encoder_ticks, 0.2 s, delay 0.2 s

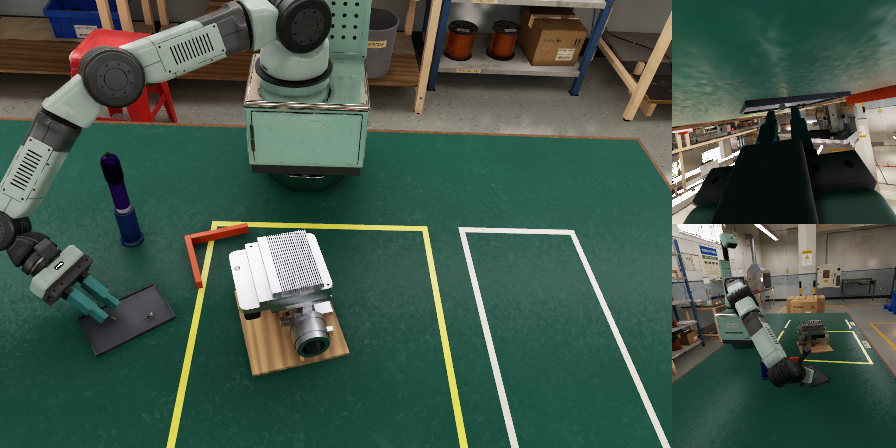R joints 61 91 21 46 27 79 47, 459 -350 28, 36 77 -53, -91 42 0, 21. Camera 1090 14 869, -72 4 -70, 1 100 5
2738,3078,2292,2573,2358,2944,2579,21

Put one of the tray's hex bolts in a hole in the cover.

2734,3096,2290,2549,2355,2954,2576,21
